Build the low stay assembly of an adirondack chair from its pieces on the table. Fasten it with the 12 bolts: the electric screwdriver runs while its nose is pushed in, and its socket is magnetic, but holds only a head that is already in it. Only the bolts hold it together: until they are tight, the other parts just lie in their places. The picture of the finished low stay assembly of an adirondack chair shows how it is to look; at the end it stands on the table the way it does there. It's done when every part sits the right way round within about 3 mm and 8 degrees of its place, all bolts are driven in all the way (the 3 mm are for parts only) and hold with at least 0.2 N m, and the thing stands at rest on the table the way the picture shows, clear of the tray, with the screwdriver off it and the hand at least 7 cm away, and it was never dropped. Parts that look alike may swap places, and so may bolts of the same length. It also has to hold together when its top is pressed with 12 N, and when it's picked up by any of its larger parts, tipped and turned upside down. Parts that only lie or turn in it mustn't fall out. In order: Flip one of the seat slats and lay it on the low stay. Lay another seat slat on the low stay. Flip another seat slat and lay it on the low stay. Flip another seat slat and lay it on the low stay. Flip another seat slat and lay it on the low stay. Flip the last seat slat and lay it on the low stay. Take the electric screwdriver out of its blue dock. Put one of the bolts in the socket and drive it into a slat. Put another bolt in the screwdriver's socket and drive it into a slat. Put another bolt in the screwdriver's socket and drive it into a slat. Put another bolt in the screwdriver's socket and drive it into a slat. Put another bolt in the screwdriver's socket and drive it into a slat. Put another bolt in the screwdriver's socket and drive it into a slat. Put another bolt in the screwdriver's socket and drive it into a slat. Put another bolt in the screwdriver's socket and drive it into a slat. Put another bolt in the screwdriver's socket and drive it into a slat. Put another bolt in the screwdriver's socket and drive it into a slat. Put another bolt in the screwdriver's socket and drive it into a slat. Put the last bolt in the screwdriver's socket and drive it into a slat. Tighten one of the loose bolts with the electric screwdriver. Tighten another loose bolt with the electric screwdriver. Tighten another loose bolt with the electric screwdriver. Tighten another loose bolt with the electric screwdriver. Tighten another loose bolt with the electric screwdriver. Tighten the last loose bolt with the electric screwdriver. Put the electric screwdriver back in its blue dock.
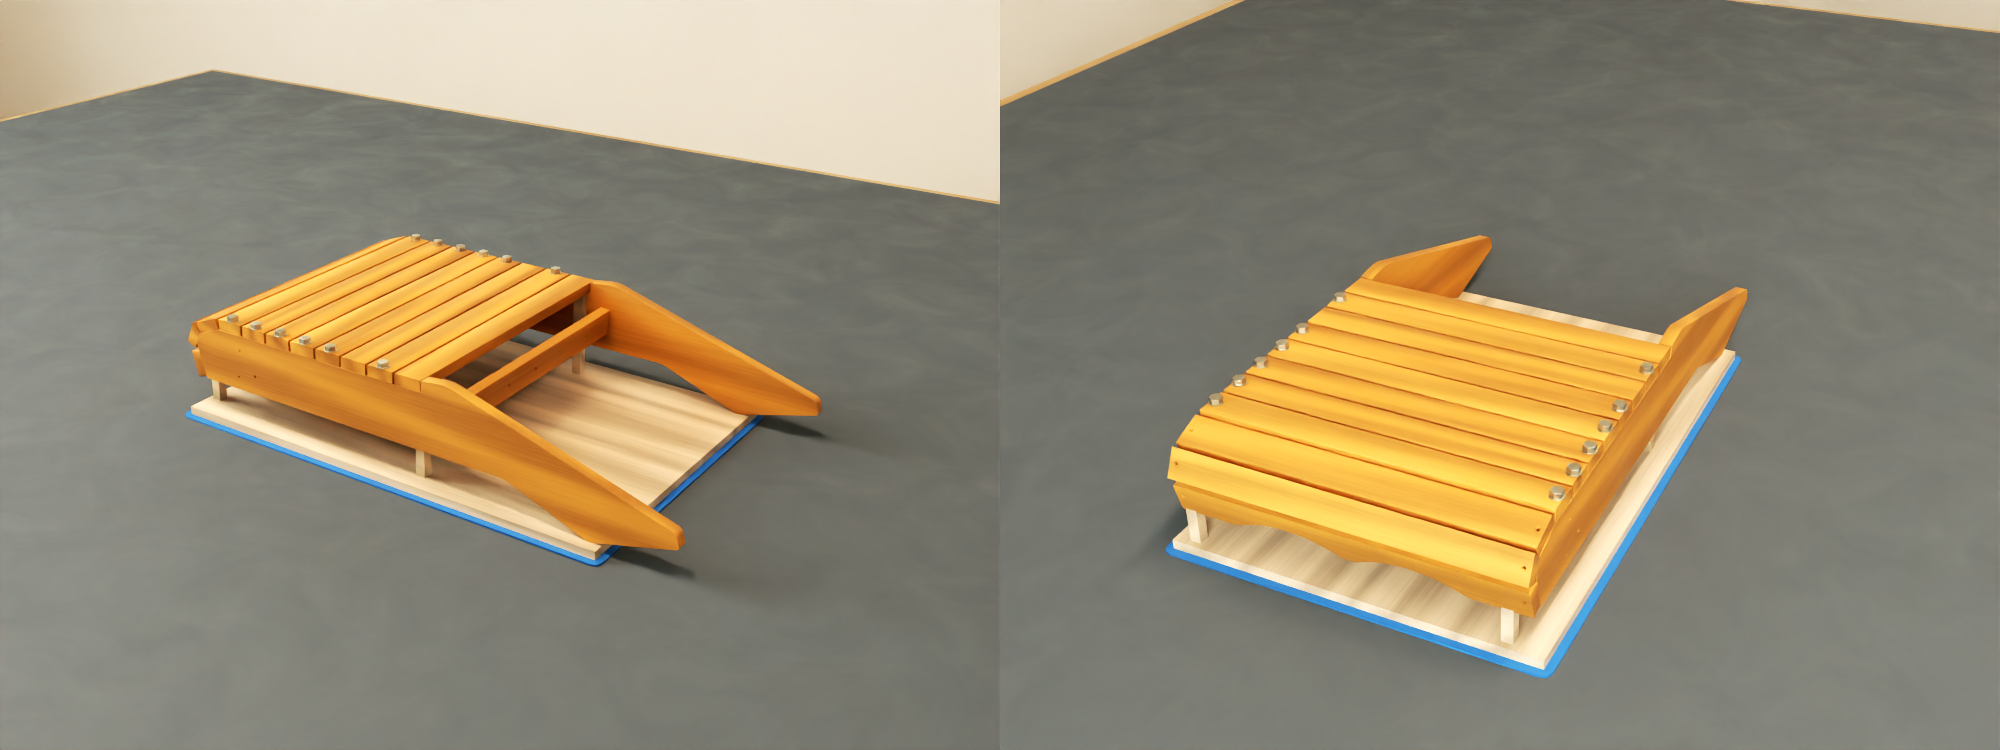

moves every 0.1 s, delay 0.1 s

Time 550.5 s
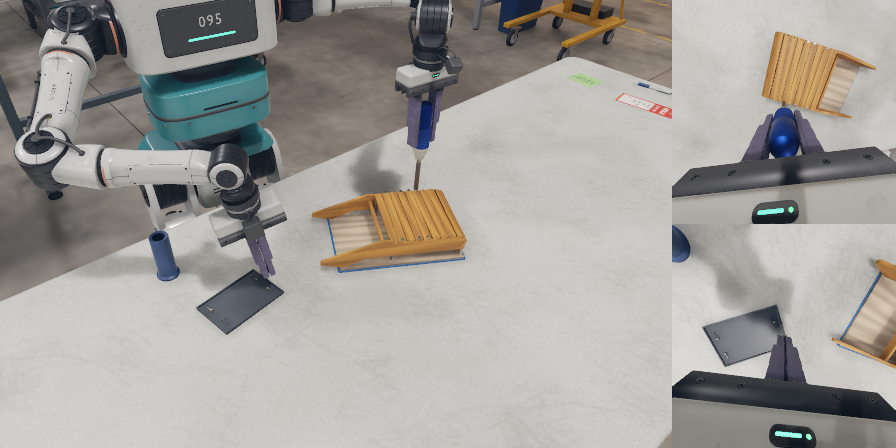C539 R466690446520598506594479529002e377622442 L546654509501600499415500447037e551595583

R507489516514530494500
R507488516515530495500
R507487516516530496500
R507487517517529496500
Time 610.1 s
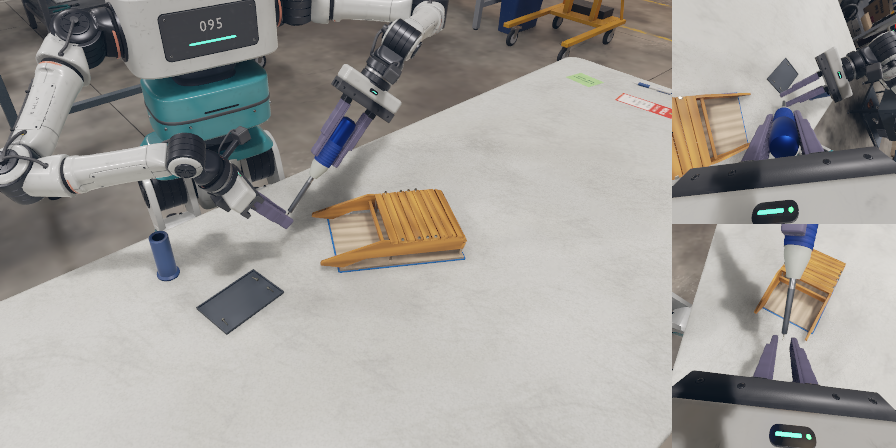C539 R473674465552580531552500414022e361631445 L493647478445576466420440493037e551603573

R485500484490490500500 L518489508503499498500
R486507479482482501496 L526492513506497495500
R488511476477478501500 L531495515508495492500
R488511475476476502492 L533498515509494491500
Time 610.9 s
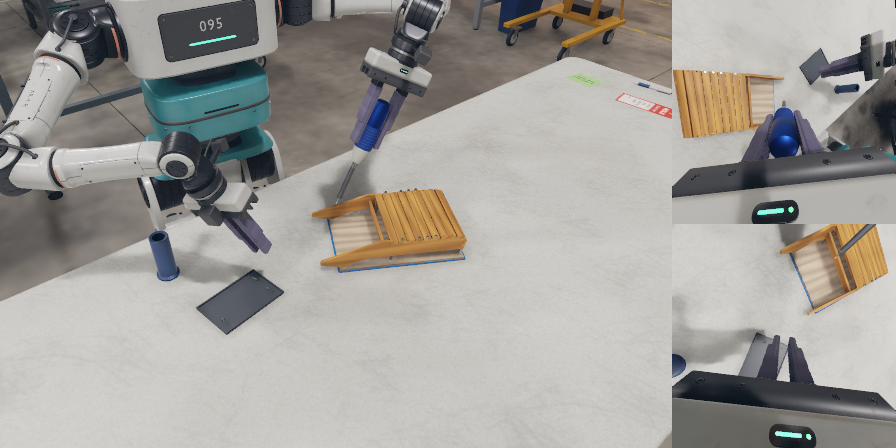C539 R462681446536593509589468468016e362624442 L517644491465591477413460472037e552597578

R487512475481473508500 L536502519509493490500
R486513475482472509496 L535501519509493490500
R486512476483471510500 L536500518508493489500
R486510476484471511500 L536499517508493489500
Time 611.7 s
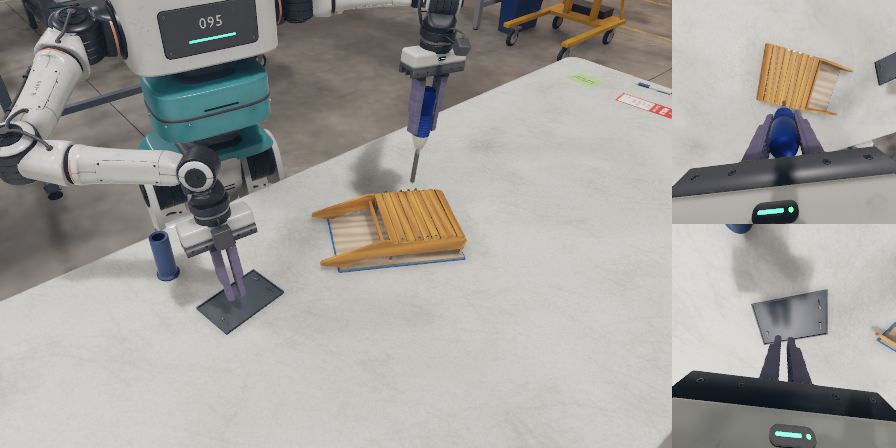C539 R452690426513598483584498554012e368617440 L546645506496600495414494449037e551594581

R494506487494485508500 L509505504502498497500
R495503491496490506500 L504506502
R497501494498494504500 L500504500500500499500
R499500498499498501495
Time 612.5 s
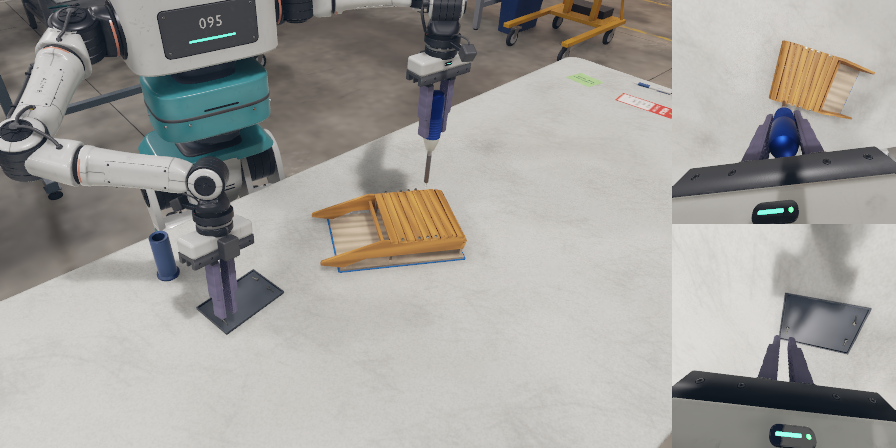C539 R448693420504597475566516573010e372615439 L551648508501600499415501447037e551594581

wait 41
R500501500
R499508501 L499501502
R499515501 L498504503
R499514501 L498506504
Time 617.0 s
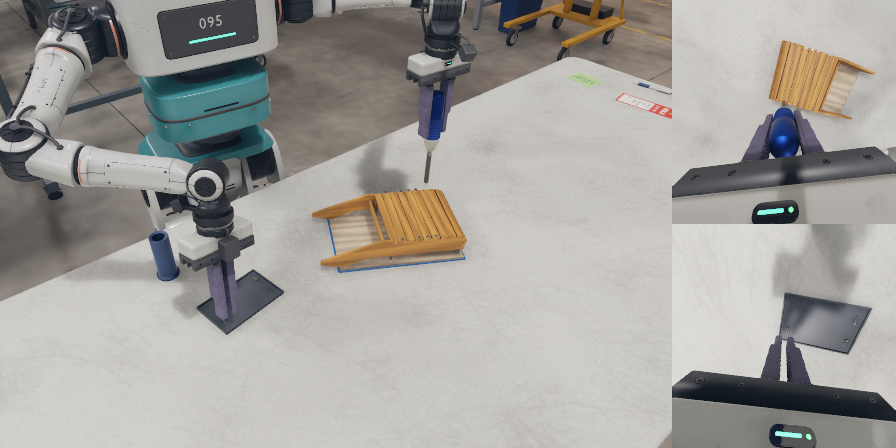C539 R448696420504597475566516573010e372617440 L551648509501600499415500447037e551595582

R500509500 L498506504
R500506500 L498504503
R499506500500500500503 L499502501
R500504501500500500503 L500501500
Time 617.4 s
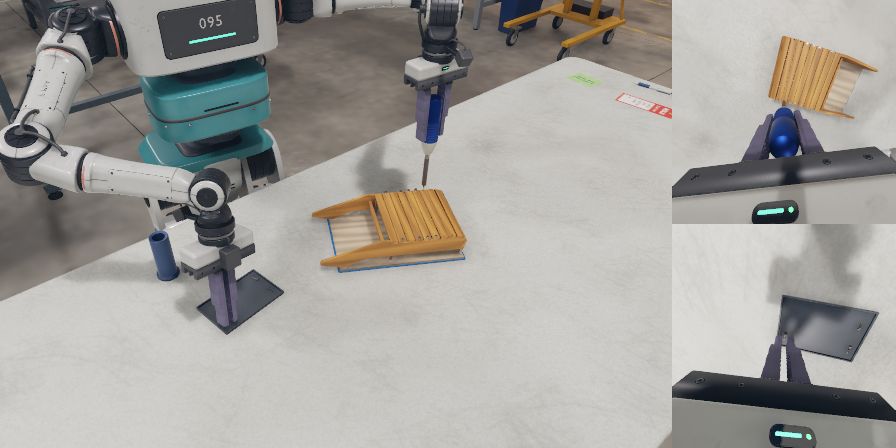C539 R448699420504597475566516573010e372618440 L550651510501600499415501447037e551595584

R502502502500500499503 L500501500
R502501502502500498503
R501501501504500496495
R501501500505500494500 L500498500
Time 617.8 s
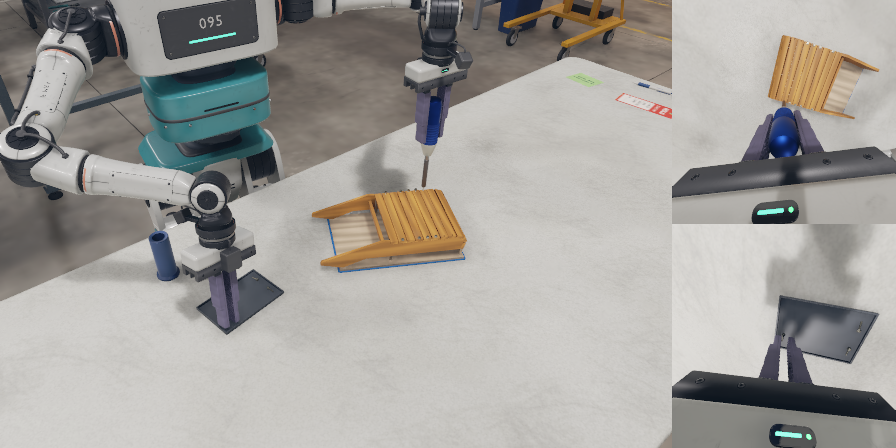C539 R449701421506597477566513574013e371619440 L550652510501600499415500447037e551596584

R501501500506500493500
R501501500505500494500
R500501501503500496500
hold
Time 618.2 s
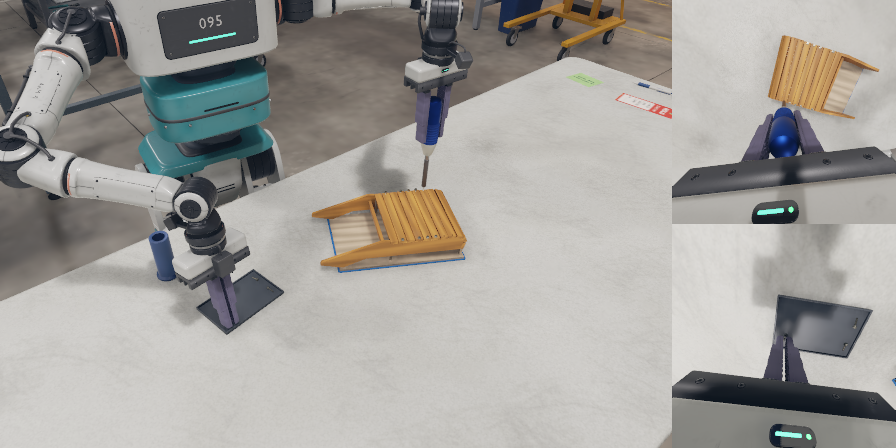C539 R449701421515598484567502574005e366619440 L550652510501600499415500447037e551596584

R499501501501500500497
R499501501502500501500
R499501502502500502505
R500502501503500504500
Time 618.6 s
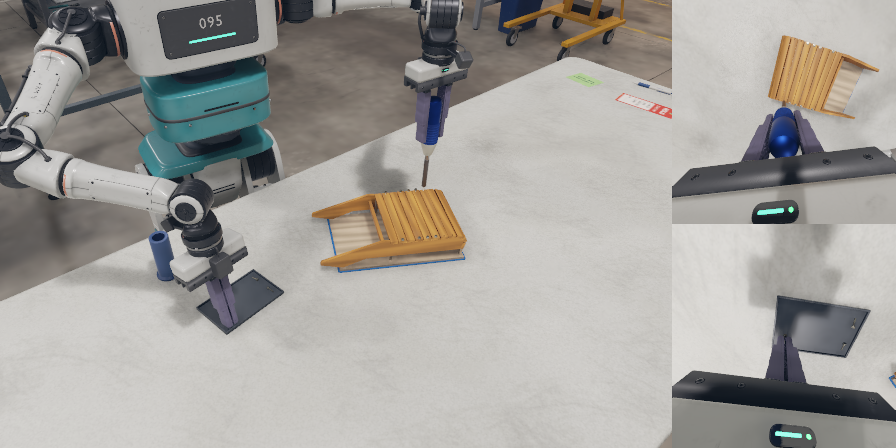C539 R449701421515598487567500574002e367619440 L550652510501600499415500447037e551596584

R501502500505500506500
R500503500506500506500
R500502501505500506500
R500502501503500504500
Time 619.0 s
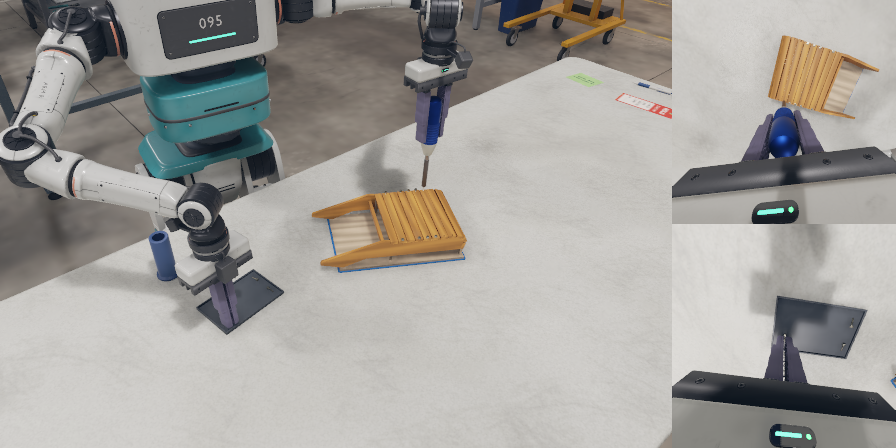C539 R449701421507600494567500574004e374619440 L550652510501600499415500447037e551596584

hold
hold
hold
L500499500
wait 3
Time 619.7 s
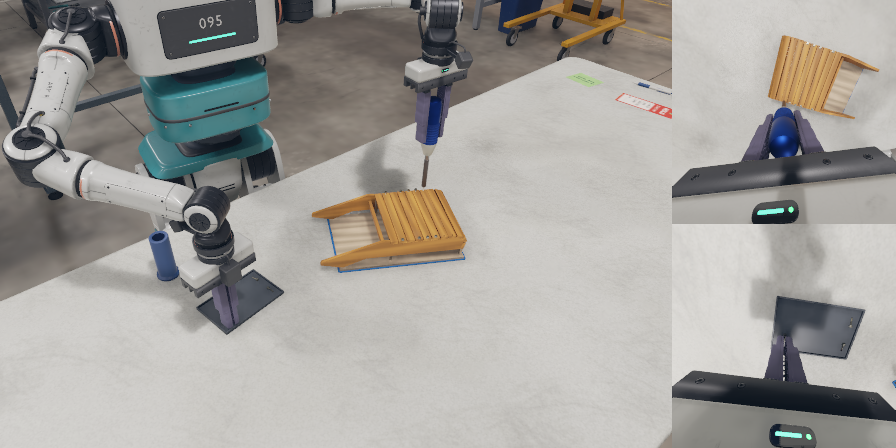C539 R449702422504600495567501574004e375619440 L550652510501600499415500447037e551596584

hold
R500501500500500500495 L500500500
L501501501
L501502501
L500502499
L499502499
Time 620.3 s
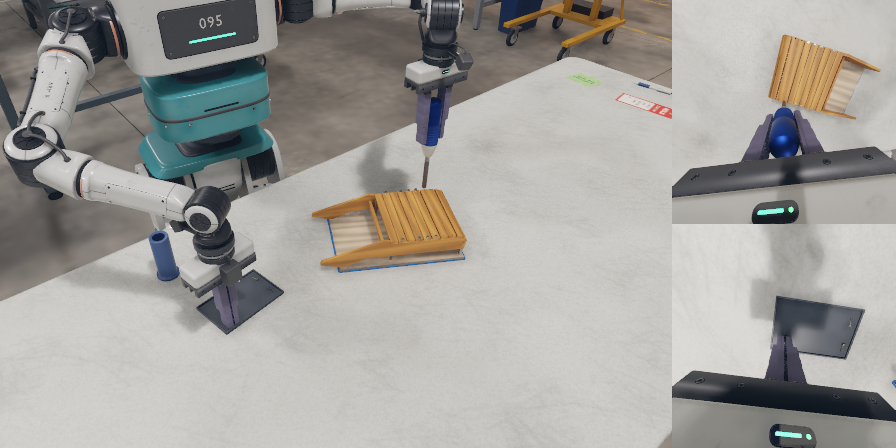C539 R449702422504600496567501574002e375619440 L551653510501600499415500447037e551596584

L500502499
L500502500
hold
L500502500
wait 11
L498502500
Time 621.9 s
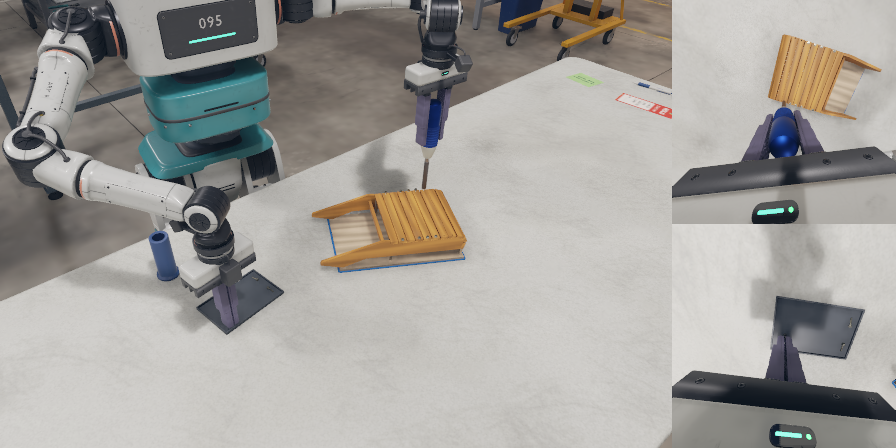C539 R449702422504600496567500574002e375619440 L550653510501600499415501447037e551596584

hold
L498502500
L500501500
L501501500
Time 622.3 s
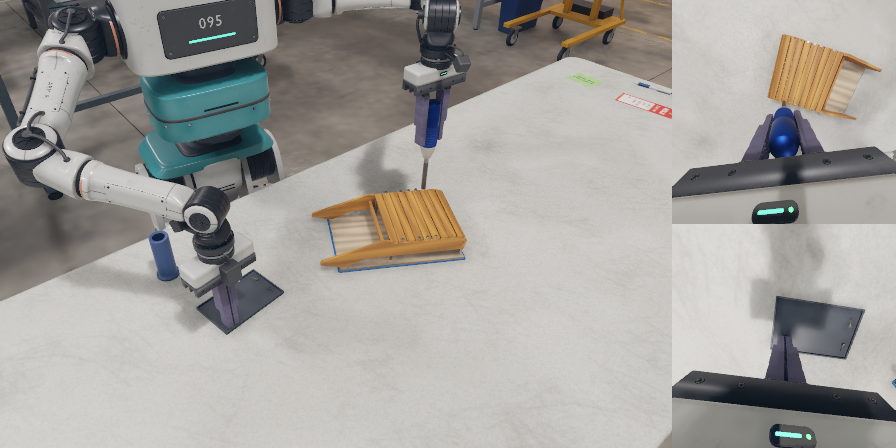C539 R449702422504600496567500574002e375619440 L550653510502600499415501447037e551596584

hold
L501502499
hold
hold
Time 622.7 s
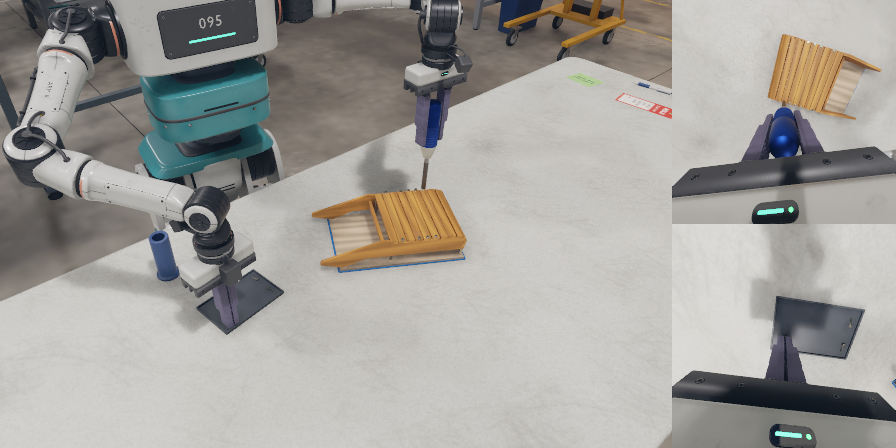C539 R449702422504600496567500574002e375619440 L550654510501600499415500447037e551596584

hold
L500501500
hold
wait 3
R500496501500501499500 L500503500
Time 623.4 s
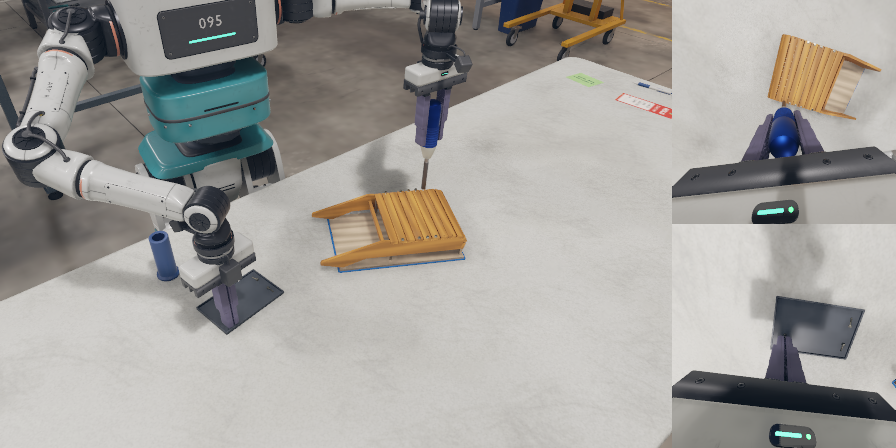C539 R449702422504600496567500574002e375619440 L550654510501600499415500447037e551596584

R501487502501503499500 L500505500
R505481508502509497500 L500506500
R510482517505519494500 L500506500
R513486522508527492500
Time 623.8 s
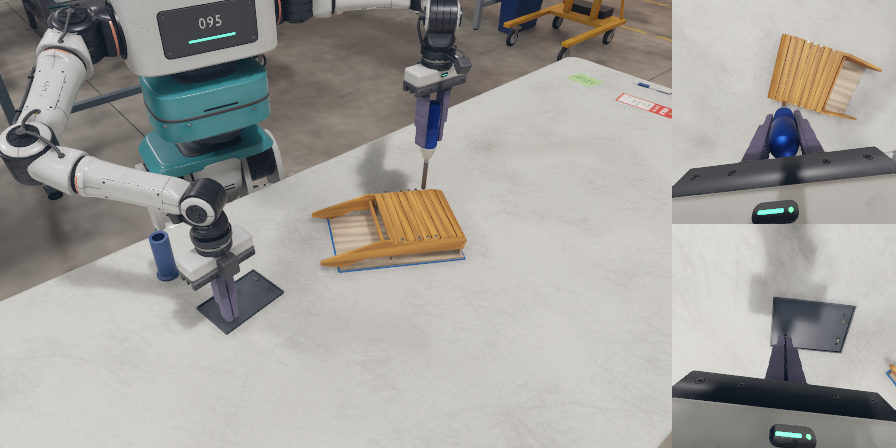C539 R450696424508600497575496567002e372617440 L550654510501600499415501447037e551597584

R515489525510530492500 L500505500
R516489526511530493500
R515487526512530493500
R516487526514530493500
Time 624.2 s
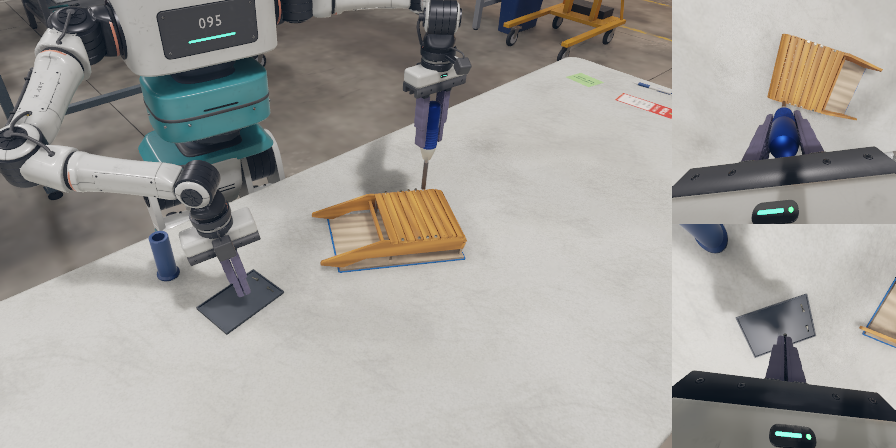C539 R457690435520598505595480526002e368620441 L550655510501600499415501447037e551597584

R517487526515530494500
R517487526515529495500
R515487527516528496500
R514487528518528497500
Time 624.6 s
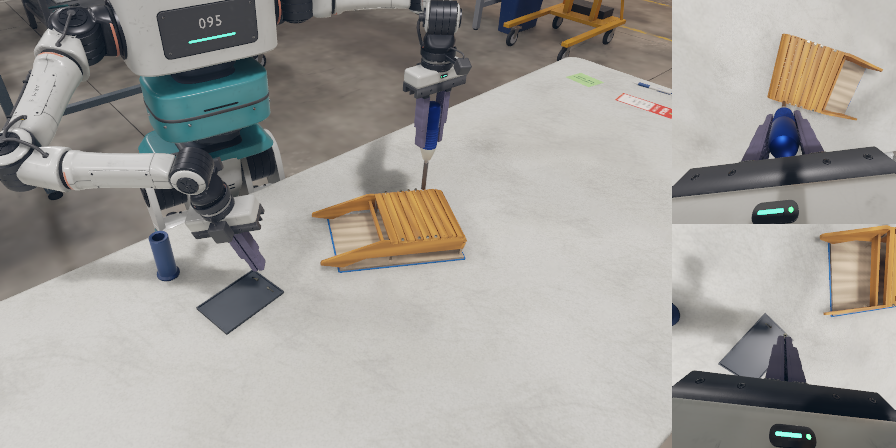C539 R463685445531594514594472483002e366622441 L550655510501600499415501447037e551597584

R513486528519528497500
R513487526519527498500
R513489524519525498500
R513489522518522499500
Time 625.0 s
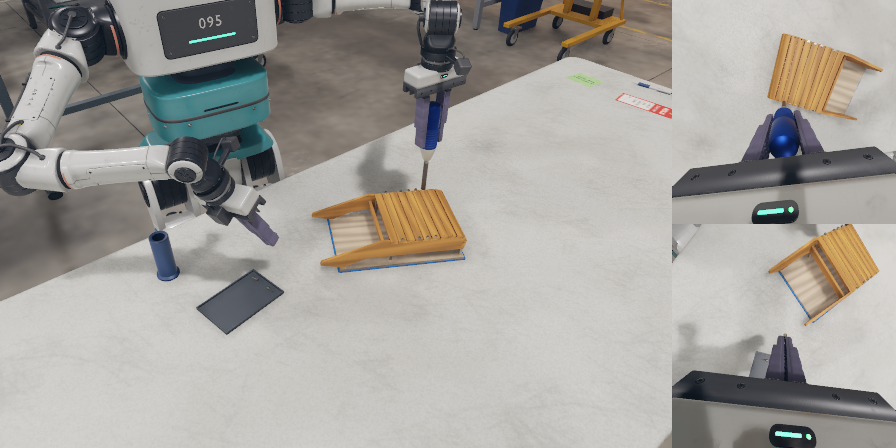C539 R469678458544587524573481434002e362626443 L550655510501600499415501447037e551597584

R511490518516518499500
R508492513513513499500 L500503500
R505495508509508500500 L500501500
R503497504505505500500 L500500500
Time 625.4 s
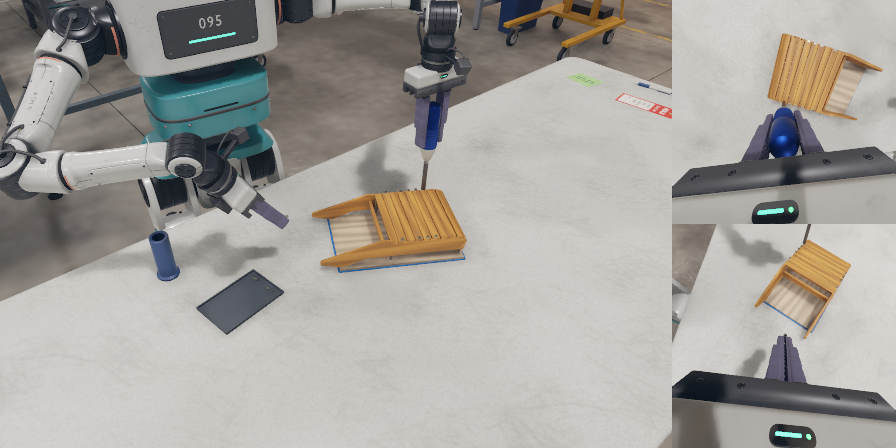C539 R472675465551580531554497416002e361629445 L550655510501600499415501447037e551597584

R502499502
L501501500
hold
hold
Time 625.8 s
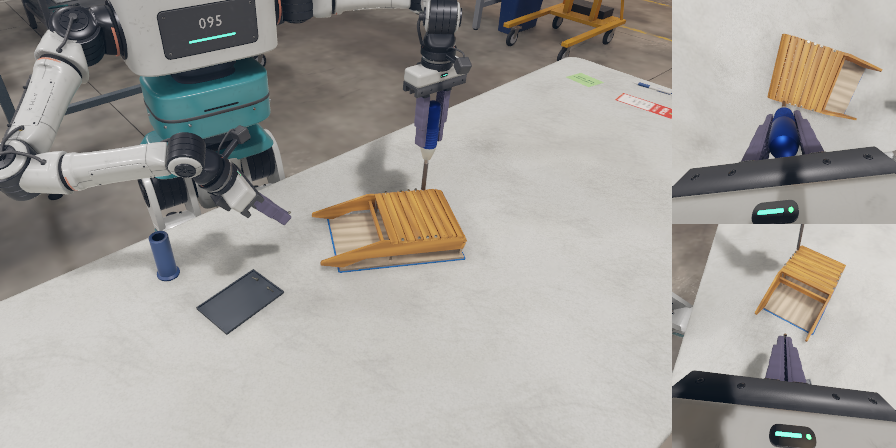C539 R473674466552579531552500414002e361629445 L550654510501600499415500447037e551597584

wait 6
L500500500500498500500
L500498500500495500500
L500497500500495500500
L500496500500497500500
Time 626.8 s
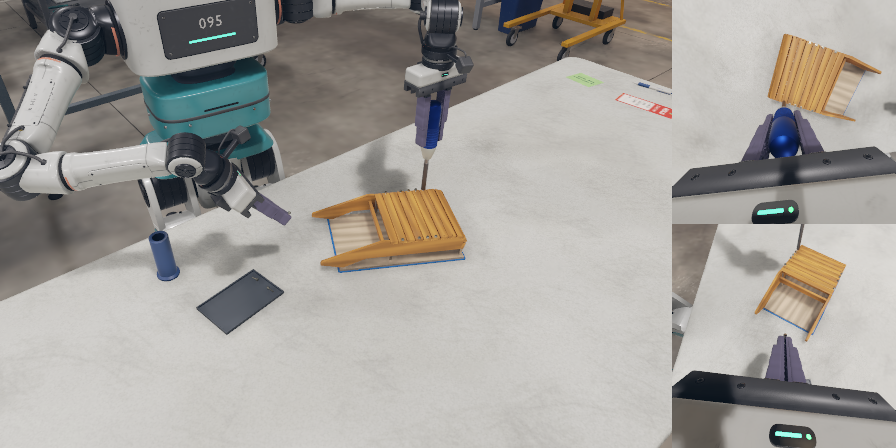C539 R473674466552579531552500414002e361629445 L550654510501600499418500443037e551597584

L501495501
L500493501
L500495501
hold
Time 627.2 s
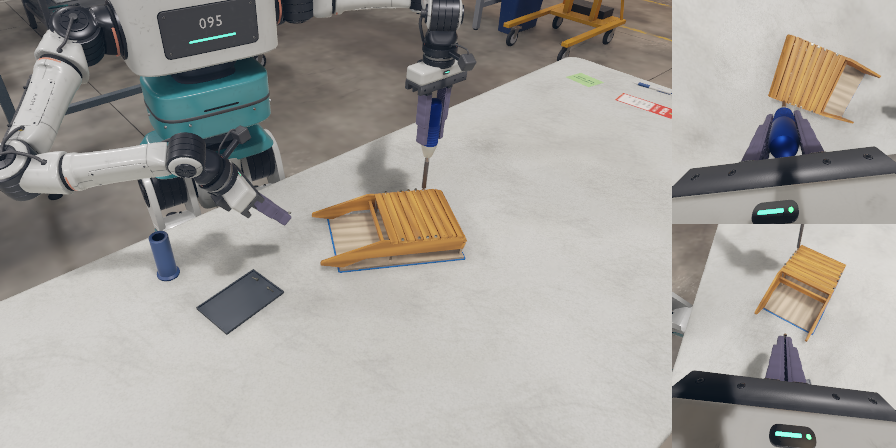C539 R473674466552579531552500415002e361629445 L550652510501600499419500441037e551596584

hold
hold
hold
hold
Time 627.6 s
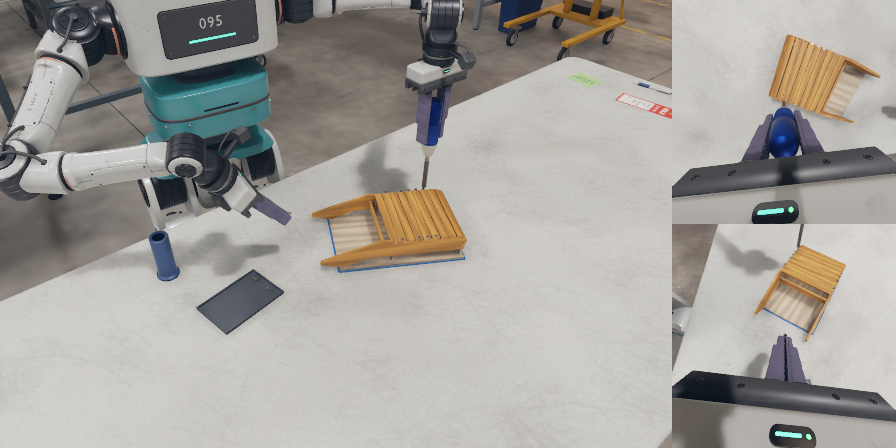C539 R473674466552579531552500414002e361629445 L550652510501600499419500441037e551596584

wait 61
L497494498499501501500
L491486495498502502500
L479485488496505506500
L463490480493508511500
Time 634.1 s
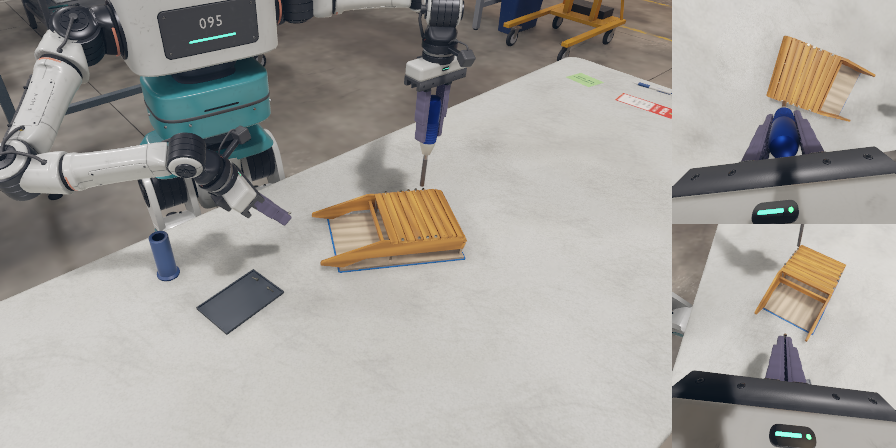C539 R473674466552579531552500414002e361629445 L548649509498600497418497443037e551596583

L454495474491510514500
L451496472489511514500
L451496472488511514500e500503492
L452496471487511513500
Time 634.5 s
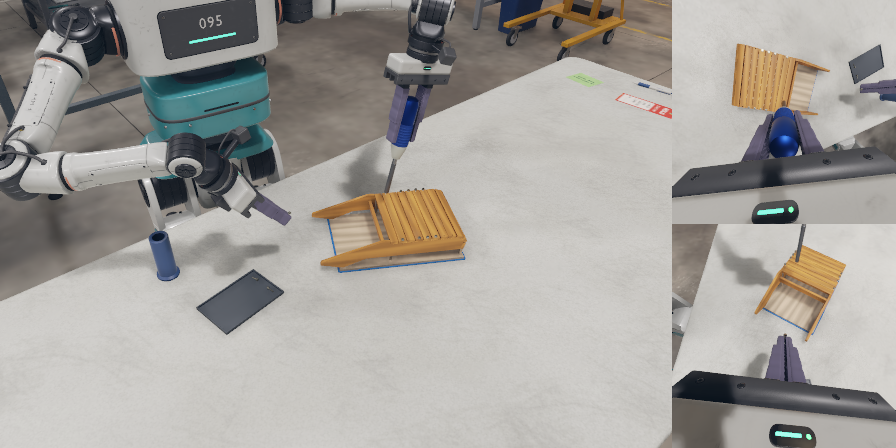C539 R473674466552579531552500414002e361629445 L530648498480597486413476457037e551597580

L452496471487511513500
L453495474487510513500
L456493477487508512500
L462493481489507510500
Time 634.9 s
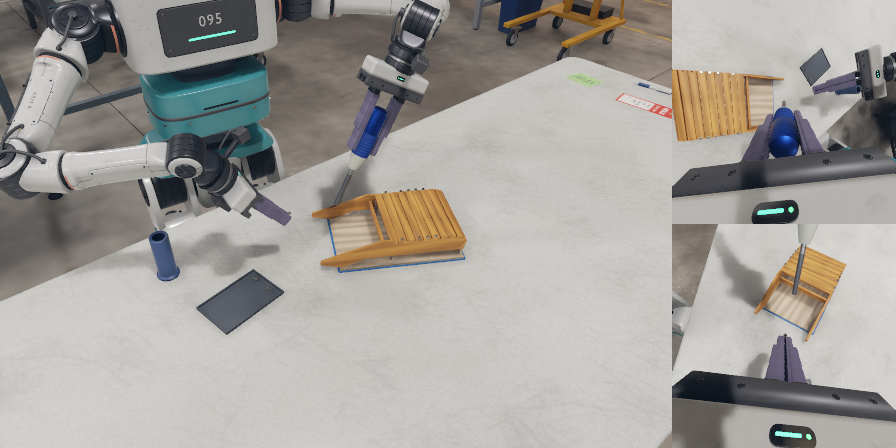C539 R473674466552579531552500414002e361629445 L507646484456586472416450480037e551602575

L471494485491506507500e500504493
L481496489493504505500
L489497494496502503500
hold
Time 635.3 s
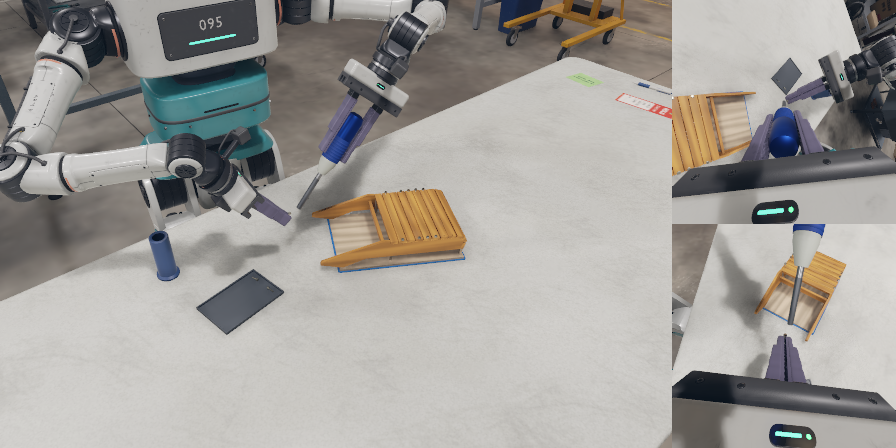C539 R473674466552579531552500414002e361630445 L495645478446577466420441493037e551604572

L499499500
hold
hold
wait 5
L498501501
